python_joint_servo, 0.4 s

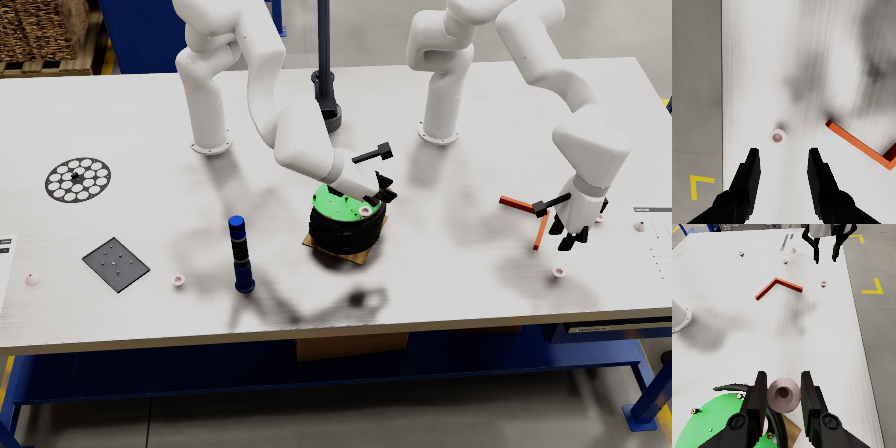R joints 44 19 -17 103 66 61 -102, 514 92 244, -14 77 -62, 99 11 -8, 31. L joints 8 25 -34 105 28 57 -124, 585 507 137, 8 -15 -99, -99 -10 -6, 44. Camera 1558 -116 1337, -65 7 -75, 8 100 2
right.servo_j([0.762, 0.338, -0.293, 1.792, 1.160, 1.064, -1.787])
right.gripper.move(0.031)
left.servo_j([0.136, 0.430, -0.590, 1.830, 0.486, 0.997, -2.166])
left.gripper.move(0.044)

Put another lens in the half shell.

right.servo_j([0.778, 0.284, -0.301, 1.825, 0.863, 1.092, -2.148])
right.gripper.move(0.015)
left.servo_j([0.169, 0.597, -0.604, 1.796, 0.429, 0.881, -2.198])
